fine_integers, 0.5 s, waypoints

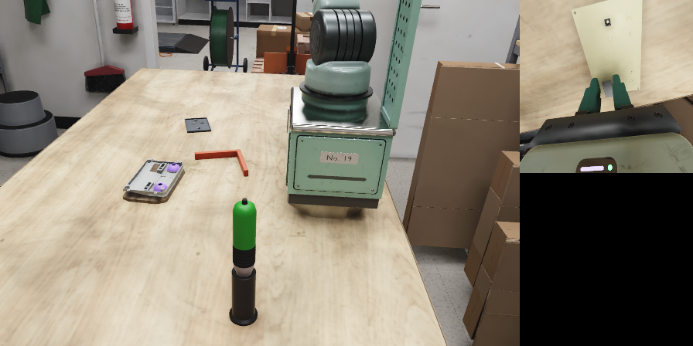R -50 -376 48, 0 0 -100, -14 -99 0, 25. Camera 110 936 563, 5 -88 -47, -100 -7 3
-5030,-37573,4767,-31322,2151,-3,2478

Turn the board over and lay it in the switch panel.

-5098,-37543,3472,-31339,2152,-10,2478
